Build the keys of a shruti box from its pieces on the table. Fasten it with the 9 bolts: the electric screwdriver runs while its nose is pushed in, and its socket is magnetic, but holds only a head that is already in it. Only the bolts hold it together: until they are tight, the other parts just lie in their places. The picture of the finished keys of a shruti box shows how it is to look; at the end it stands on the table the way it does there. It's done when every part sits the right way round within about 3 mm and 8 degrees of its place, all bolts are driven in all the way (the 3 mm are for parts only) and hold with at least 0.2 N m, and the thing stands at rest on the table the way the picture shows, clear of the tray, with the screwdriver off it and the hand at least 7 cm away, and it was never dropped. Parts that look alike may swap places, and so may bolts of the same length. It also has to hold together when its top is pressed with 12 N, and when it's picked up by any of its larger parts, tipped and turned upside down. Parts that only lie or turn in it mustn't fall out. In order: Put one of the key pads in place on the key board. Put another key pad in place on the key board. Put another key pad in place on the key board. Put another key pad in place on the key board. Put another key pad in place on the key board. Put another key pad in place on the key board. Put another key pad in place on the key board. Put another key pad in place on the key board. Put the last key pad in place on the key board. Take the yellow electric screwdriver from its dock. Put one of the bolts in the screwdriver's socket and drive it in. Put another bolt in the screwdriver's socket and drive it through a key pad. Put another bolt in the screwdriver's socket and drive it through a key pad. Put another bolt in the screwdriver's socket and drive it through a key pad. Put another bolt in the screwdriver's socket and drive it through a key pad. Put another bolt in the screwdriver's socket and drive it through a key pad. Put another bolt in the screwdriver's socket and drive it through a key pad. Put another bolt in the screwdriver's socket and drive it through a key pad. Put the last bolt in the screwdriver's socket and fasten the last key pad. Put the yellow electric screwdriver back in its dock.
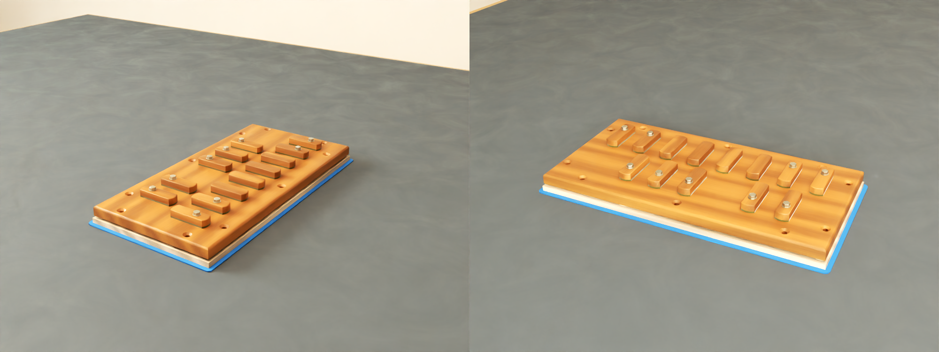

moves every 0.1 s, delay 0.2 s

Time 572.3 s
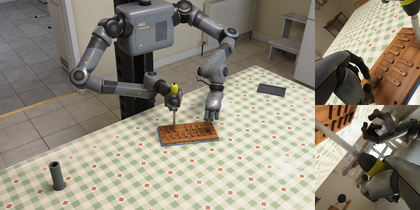C533 R513691541496503400600500496000t538558605i524537571m506536570r488532564e404686599 L557720556499600499523502597001t518466607i525441609m506456575r487460567e592664663

Ri500508486m501510488r500512490
Ri500508486m501510487r500512490
R500505500i500508486m501510487r500512490
Ri500508486m501510488r500512490
R500506500i500507486m501510487r500512490
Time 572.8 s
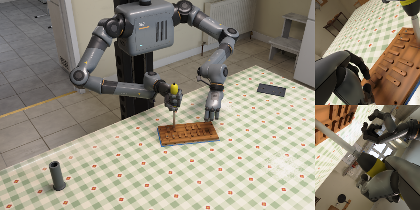C533 R513691541496502400600500496000t538558605i524537571m506536570r488532564e404686599 L557720556499600499523502597001t518466607i525441609m506456575r487460567e592664663

Ri500507486m501510487r500511490
R500505501i500507486m501510487r500511490
Ri500507486m501510487r500511490
Ri500507486m501510487r500511490
Ri500507486m501510487r500511490
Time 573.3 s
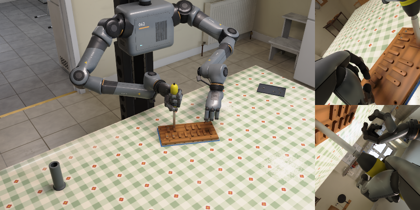C533 R513692541496502400600500496000t538558605i524537571m506536570r488532564e404687599 L557720556499600499523502597001t518466607i525441609m506456575r487460567e592664663

Ri500507486m501510487r500511490
R500505500i500507486m501510487r500511490
Ri500507486m501510487r500511490e525570584
Ri500507486m501510487r500511490
Ri500508485m501510487r500511490
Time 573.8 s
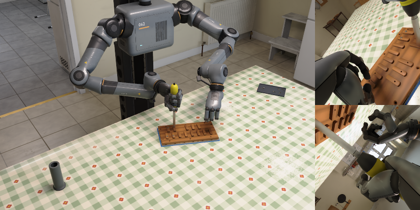C533 R515691542498502400600501498000t538558605i524536571m506536570r488532564e406694606 L557720555499600499523502597001t518466607i525441609m506456575r487460567e592664663

Ri500507486m501510487r500511490
Ri500507486m501510487r500511490
Ri500507486m501510487r500511490
Ri500507486m501510487r500511490 L500500500
Ri500507486m501510487r500511490
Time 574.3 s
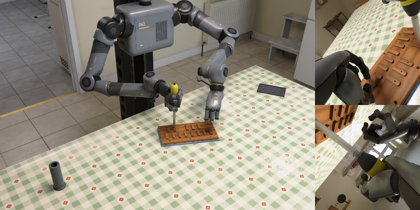C533 R513692541496503400600500496000t538558605i524537571m506536570r488532564e410704619 L557720556499600499523502597001t518466607i525441609m506456575r487460567e592664663

Ri500507486m501510487r500511490
Ri500507486m501510487r500511490
Ri500507486m501510487r500512490
Ri500507486m501510487r500512490
Ri500507486m501510487r500512490
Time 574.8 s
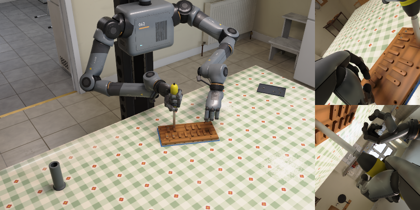C533 R513692541496503400600500496000t538558605i524537571m506536570r488532564e410704619 L557720556499600499523502597001t518466607i525441609m506456575r487460567e592664663

Ri500507486m501510487r500511490
Ri500507485m501510487r500511490
Ri500507485m501510487r500512490
Ri500507485m501510487r500512490
Ri500507486m501510487r500512490
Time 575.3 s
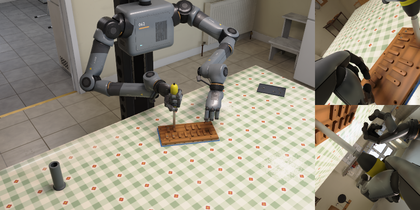C533 R513692541496503400600500496000t538558605i524536571m506536570r488532564e410704619 L557720556499600499523502597001t518466607i525441609m506456575r487460567e592664663

Ri500507486m501510487r500512490
Ri500507486m501510487r500512490
Ri500507486m501510487r500512490
Ri500507486m501510487r500512491
Ri500507486m501510487r500512491
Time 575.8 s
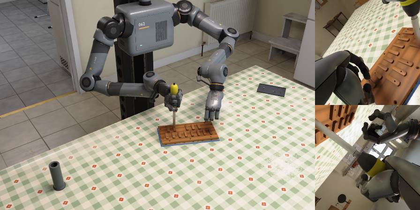C533 R513692541496503400600500496000t538558605i524536571m506536570r488532564e410704619 L557720556499600499523502597001t518466607i525441609m506456575r487460567e592664663

Ri500507486m501510487r500512490
Ri500507485m501510487r500511490
Ri500507485m501510487r500511490
Ri500507486m501510487r500511490
Ri500507486m501510487r500512490
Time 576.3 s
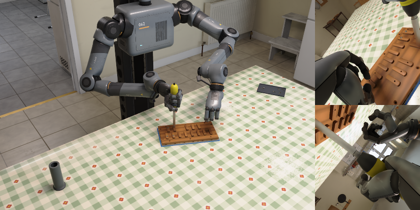C533 R513692541496503400600500496000t538558605i524536571m506536570r488532564e410704619 L557720556499600499523502597001t518466607i525441609m506456575r487460567e592664663

Ri500507486m501510487r500512490
Ri500507486m501510487r500512490
Ri500507486m501510487r500512490
Ri500507486m501510487r500512490
Ri500507486m501510487r500512490
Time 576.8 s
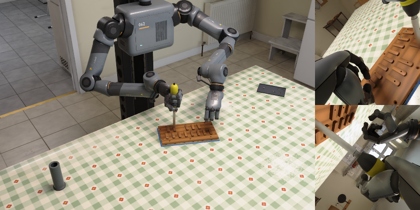C533 R513692541496503400600500496000t538558605i524536571m506536570r488532564e410704619 L557720556499600499523502597001t518466607i525441609m506456575r487460567e592664663

Ri500507486m501510487r500512490
Ri500507486m501510487r500512490
Ri500507486m501510487r500512490
Ri500507486m501510487r500512491
Ri500507486m501510487r500512491 Le494516502
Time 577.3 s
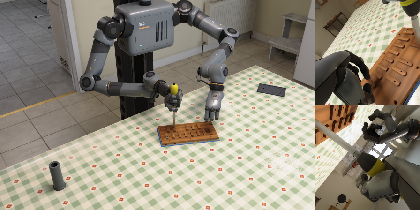C533 R513692541496503400600500496000t538558605i524536571m506536570r488532564e410704619 L557720556499600499523502597001t518466607i525441609m506456575r487460567e592664663

Ri500507486m501510487r500512490 Le487530504
Ri500507485m501510487r500511490 Le483535504
Ri500507485m501510487r500511490 Le481533503
Ri500507486m501510487r500511490 L500501499e478532502
Ri500507486m501510487r500512490 Le475530500
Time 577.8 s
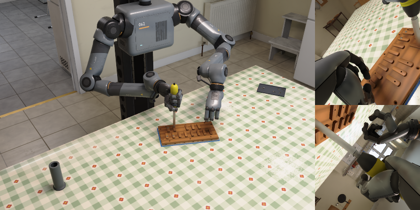C533 R513692541496503400600500496000t538558605i524536571m506536570r488532564e410704619 L557720556498600498523502597001t518466607i525441609m506456575r487460567e586678665

Ri500507486m501510488r500512490 Le476524500
Ri500507486m501510488r500512490
Ri500507486m501510488r500512490
Ri500507486m501510487r500512490 L501501500
Ri500507485m501510487r500512490
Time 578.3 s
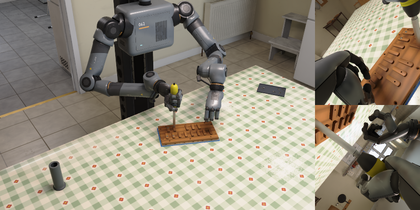C533 R513692541496503400600500496000t538558605i524536571m506536570r488532564e410704619 L557720556499600498523502597001t518466607i525441609m506456575r487460567e577687665

Ri500507485m501510487r500512490
Ri500507486m501510487r500512491
Ri500507486m501510487r500512491
Ri500507486m501510487r500512490
Ri500507485m501510487r500511490
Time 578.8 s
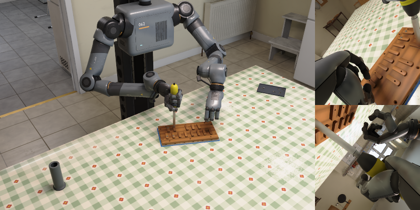C533 R513692541496503400600500496000t538558605i524536571m506536570r488532564e410704619 L557720556499600498523502597001t518466607i525441609m506456575r487460567e577687665

R500504501i500507485m501510487r500511490 L502497501
R500500501i500507486m501510487r500511490 L509487506500499500500
R501495501i500507486m501510487r500512490 L517481514500498500500
R501487501i500507486m501510488r500512490 L528483524500496500500
R501479502i500507486m501510488r500512490 L537489531500493500500
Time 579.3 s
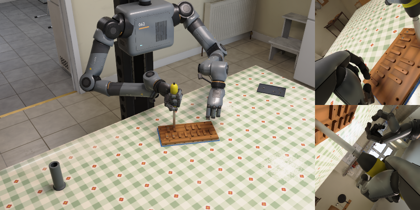C533 R513691541496503400600500496000t538558605i524536571m506536570r488532564e410704619 L561715559499600498521502598001t518466607i525441609m506456575r487460567e580686668

R500469502i500507486m501510488r500512490 L541495535500492500500
R500466502500500500500i500507486m501510487r500512490 L541500535501492500500
R500464500i500507486m501510487r500512490 L541501534501492500500
R501466500i500507486m501510487r500512490 L541500533501492500500
R504465501i500507486m501510488r500512490 L542500533500492500500
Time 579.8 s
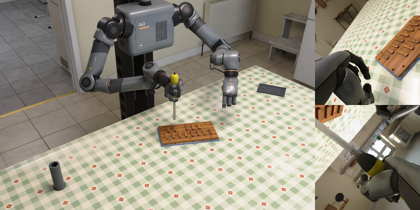C533 R513676542496501400600500496000t538558605i524536571m506536570r488532564e412701612 L582713577499600498507502600001t518466607i525441609m506456575r487460567e587687687

R507466503i500507486m501510488r500512491 L542500533500492500500e505499532
R511468505500499500500i500507486m501510487r500512491 L541501534501492500500
R516472507501498500500i500507486m501510487r500512490 L540501533501492500500
R520476508501498500500i500507486m501510487r500511490 L541501533500492500500
R522480509501498500500i500507486m501510487r500511490 L541500534500492500500
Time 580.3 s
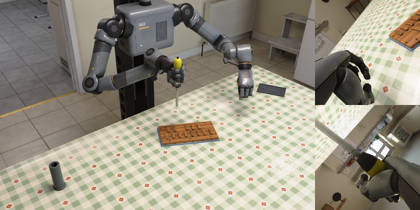C533 R518658543498501400600501498000t538558605i524536571m506536570r488532564e420698602 L605713595499600498492502600001t518466607i525441609m506456575r487460567e590686704

R523485509501498500500i500507486m501510487r500511490 L542500534501492500500
R524488510501497500500i500507486m501510487r500511490 L542500534501492500500
R524491510501497500500i500507486m501510487r500511490 L541501534500491499500
R524493510501497500500i500507486m501510487r500511490 L540501534500491499500
R525493509500497500500i500507486m501510487r500511490 L540500534500492500500
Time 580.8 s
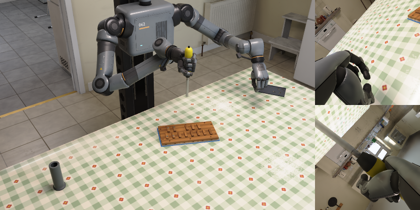C533 R531651548502502400600501502000t538558605i524536571m506536570r488532564e433695596 L627713613500600498477502597001t518466607i525441609m506456575r487460567e591682718

R525494509500497500500i500507486m501510487r500511490 L540499533500492500500
R523494510501497500500i500507486m501510487r500512490 L541499533501492500500
R522494511i500507486m501510487r500512490 L541501533501492500500
R523492510501497500500i500507486m501510487r500512490 L540507533500492500500
R524492509i500507486m501510488r500511490 L536517530500493499500
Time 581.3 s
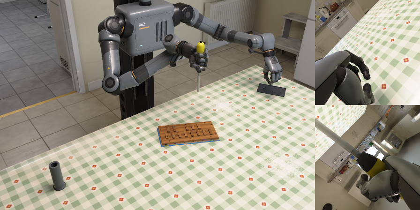C533 R544648553507502400600501507000t538558605i524536571m506536570r488532564e446693594 L649713631500600498463501593001t518466607i525441609m506456575r487460567e591678726

R523493509500497500500i500507486m501510488r500511490 L527531523500495499500
R523494508500497500500i500507486m501510487r500511490 L518540515
R523494508501497500500i500507486m501510487r500512490 L510539508
R523493510501497500500i500507486m501510487r500512490 L505529503
R523494510501497500500i500507486m501510488r500512490 L501515501
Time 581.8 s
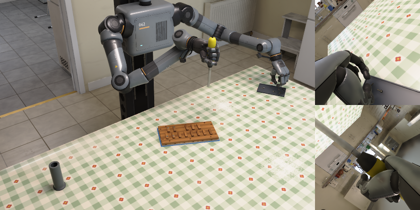C533 R558644558511502401599502511000t538558605i524536571m506536570r488532564e457689593 L662729642500600498456502590001t518466607i525441609m506456575r487460567e589681726

R523493510501497500500i500507486m501510488r500511490
R523493510500497500500i500507486m501510487r500511490
R523493511500497500500i500507486m501510487r500512490e517488498 L500499500
R523494510501497500500i500507486m501510487r500512490e514483493
R519495508i500507486m501510488r500512490e511482491
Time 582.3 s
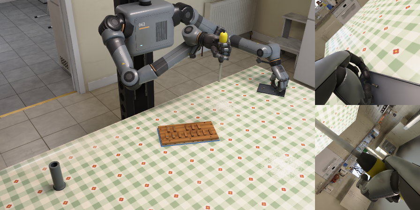C533 R571641563516501401599502516000t538558605i524536571m506536570r488532564e467684593 L663733642500600498456502590001t518466607i525441609m506456575r487460567e588683726

R510497504i500507486m501510488r500511490
Ri500507486m501510487r500511490
Ri500507486m501510487r500512490
R498499500500499500500i500507486m501510487r500512490
Ri500507486m501510488r500512490
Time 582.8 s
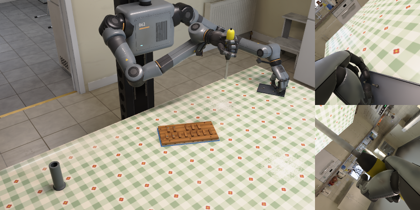C533 R576640565518502402598502518000t538558605i524536571m506536570r488532564e470680591 L663733642500600498456502590001t518466607i525441609m506456575r487460567e588683725

Ri500507486m501510488r500512490
Ri500507486m501510487r500512490
Ri500507486m501510487r500512490
Ri500507486m501510487r500512490
Ri500507486m501510487r500512490
Ri500507486m501510487r500512490
Ri500507486m501510488r500512490
R500499501i500507486m501510488r500512490
Ri500507486m501510487r500512490
Ri500507486m501510487r500512490
Ri500507486m501510487r500512490
Ri500507486m501510488r500512490
Ri500507486m501510488r500512490
Ri500507486m501510487r500512490
Ri500507486m501510487r500512490
Ri500507486m501510487r500512490
Ri500507486m501510487r500512490
Ri500507486m501510487r500512490
Ri500507486m501510488r500512490
Ri500507486m501510488r500512490
Ri500507486m501510487r500512490
Ri500507486m501510487r500512490
Ri500507486m501510487r500512490
Ri500507486m501510487r500512490
Ri500507486m501510488r500512490
Ri500507486m501510488r500512490
Ri500507486m501510487r500512490
Ri500507486m501510487r500512490
Ri500507486m501510487r500512490
Ri500507486m501510487r500512490
Ri500507486m501510487r500512490
Ri500507486m501510488r500512490
Ri500507486m501510488r500512490
Ri500507486m501510487r500512490
Ri500507486m501510487r500512490
Ri500507486m501510487r500512490
Ri500507486m501510487r500512490
Ri500507486m501510487r500512490
Ri500507486m501510488r500512490
Ri500507486m501510488r500512490 L499498500
Ri500507486m501510487r500512490 L498488501
Ri500507486m501510487r500512490 L496477504500499500500t499502501i500498500
Ri500507486m501510487r500512490 L486473512500498500500t499503501i500497500
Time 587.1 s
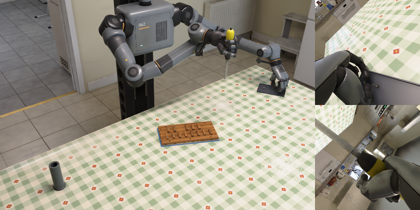C533 R576640565518501402598502518000t538558605i524536571m506536570r488532564e470680590 L662732642500600498456502590001t518466607i525441609m506456575r487460567e588682726

Ri500507486m501510487r500512490 L475477521500497500500i500498500
R499499501i500507486m501510487r500512490 L470494525501497500500t500505500i500495500
Ri500507486m501510488r500512490 L472513524500497501500
Ri500507486m501510488r500512490 L482525516500498501500
Ri500507486m501510487r500512490 L492526508
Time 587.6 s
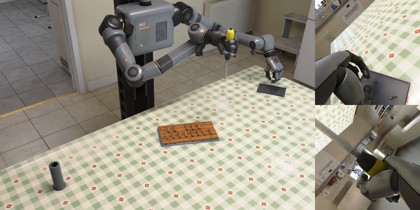C533 R576640565518501402598502518000t538558605i524536571m506536570r488532564e470680590 L652724651501600498452502588007t517470608i525437609m506456575r487460567e581681740

Ri500507486m501510487r500512490 L498517502
Ri500507486m501510487r500512490
Ri500507486m501510487r500512490 L499500500
Ri500507486m501510487r500512490
Ri500507486m501510488r500512490
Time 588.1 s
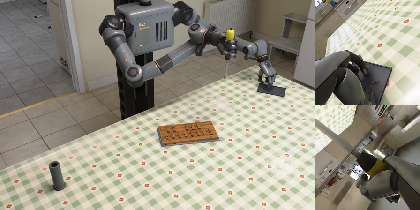C533 R576640565518501402598502518000t538558605i524536571m506536570r488532564e470680590 L649733654500600498451502587010t517472608i526435609m506456575r487460567e578683742

Ri500507486m501510488r500512490
Ri500507486m501510487r500512490
Ri500507486m501510487r500512490
Ri500507486m501510487r500512490
Ri500507486m501510487r500512490
Ri500507486m501510487r500512490
Ri500507486m501510488r500512490
Ri500507486m501510488r500512490
Ri500507486m501510487r500512490
Ri500507486m501510487r500512490
Ri500507486m501510487r500512490
Ri500507486m501510487r500512490
Ri500507486m501510487r500512490
Ri500507486m501510487r500512490
Ri500507486m501510488r500512490
Ri500507486m501510488r500512490
Ri500507486m501510487r500512490
Ri500507486m501510487r500512490
Ri500507486m501510487r500512490
Ri500507486m501510487r500512490
Ri500507486m501510487r500512490
Ri500507486m501510488r500512490
Ri500507486m501510488r500512490
Ri500507486m501510487r500512490
Ri500507486m501510487r500512490
Ri500507486m501510487r500512490
Ri500507486m501510487r500512490
Ri500507486m501510487r500512490
Ri500507486m501510487r500512490
Ri500507486m501510488r500512490
Ri500507486m501510488r500512490
Ri500507486m501510487r500512490
Ri500507486m501510487r500512490
Ri500507486m501510487r500512490
Ri500507486m501510487r500512490
Ri500507486m501510487r500512490
Ri500507486m501510487r500512490
Ri500507486m501510487r500512490 L499500499t500496500i500504500
Ri500507486m501510488r500512490 L496503496t500495500i499505500
Ri500507486m501510488r500512490 L494505494i499505500
Ri500507486m501510487r500512490 L495504496i500504500
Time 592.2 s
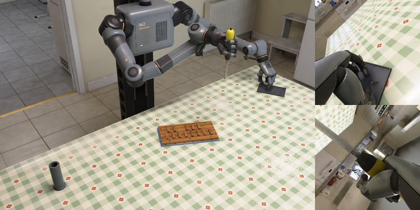C533 R576640565518501402598502518000t538558605i524536571m506536570r488532564e470680590 L648733654500600499451501587006t517469608i525438609m506456575r487460567e578684741

Ri500507486m501510487r500512490 L498501499
Ri500507486m501510487r500512490 Lt500499500
Ri500507486m501510487r500512490 Lt500500499i500503499
Ri500507486m501510487r500512490 Lt501495497i500507496m500500498r500500498
Ri500507486m501510487r500512491 Lt501491495i499510494m500500497r500500497
Ri500507486m501510488r500512491 L499502501t500500501i500498501m500500501r500500501
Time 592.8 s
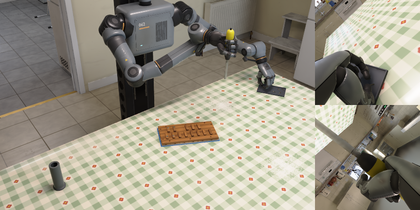C533 R576640565518501402598502518000t538558605i524536571m506536570r488532564e470680590 L647734653500600498451502587001t517467607i525443609m506456575r487460567e577685741

Ri500507486m501510487r500512490 L499504501m500500502r500500502
Ri500507486m501510487r500511490 L500505501r500500502
Ri500507486m501510487r500511490 L500505501
Ri500507486m501510487r500511490 L500505500
Ri500507486m501510487r500511490 L500505500
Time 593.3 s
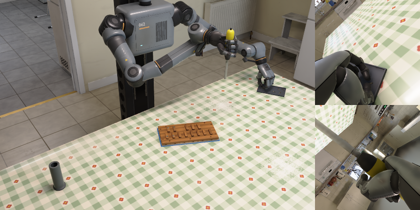C533 R576640565518501402598502518000t538558605i524536571m506536570r488532564e470680590 L647736653500600499451501587000t517465608i525442609m506456575r487460567e577685741

Ri500507486m501510487r500511490 L500499500
Ri500507486m501510487r500511490
Ri500507486m501510487r500512490
Ri500507486m501510487r500512490
Ri500507486m501510487r500512490
